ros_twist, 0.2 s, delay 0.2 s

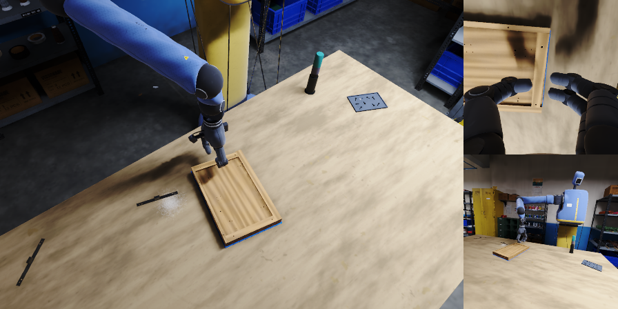R 560 -573 58, 1 0 -100, -98 22 0, 29, tips 0 -26 159, 15 25 160, -15 24 160. Base. Camera 1110 -936 954, -47 37 -80, 62 79 1

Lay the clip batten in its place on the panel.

twist: {linear: {x: 0.000, y: -0.004, z: 0.001}, angular: {x: 0.00, y: 0.00, z: 0.00}}
gripper: {position: 0.029}
thumb: {thumb_x: 0.000, thumb_y: 0.000, thumb_z: 0.000}
index: {index_x: 0.000, index_y: 0.000, index_z: 0.000}
middle: {middle_x: 0.000, middle_y: 0.000, middle_z: 0.000}
cmd_vel: {linear: {x: 0.000, y: 0.000}, angular: {z: 0.00}}
